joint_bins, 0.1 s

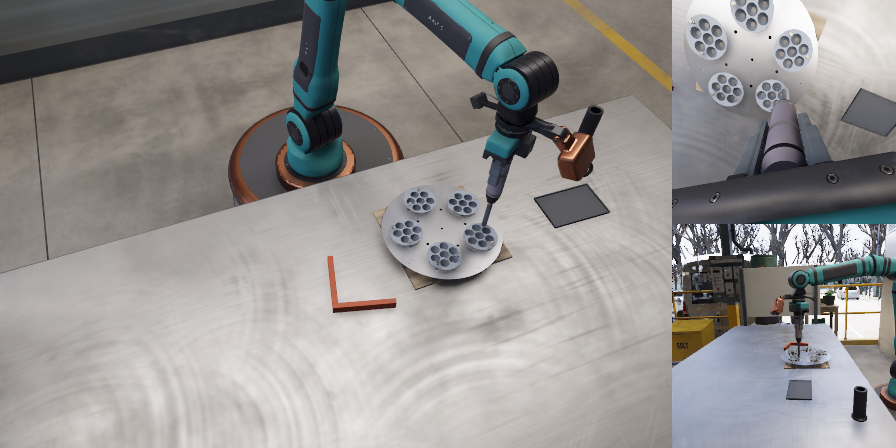R joints -38 5 93 0 81 -16, 575 401 207, 1 1 -100, -81 59 -1, 32. Base. Camera 1384 87 1046, -63 -1 -78, -2 100 0

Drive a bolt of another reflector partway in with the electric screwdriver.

128 128 128 128 128 128 1 128 128 128
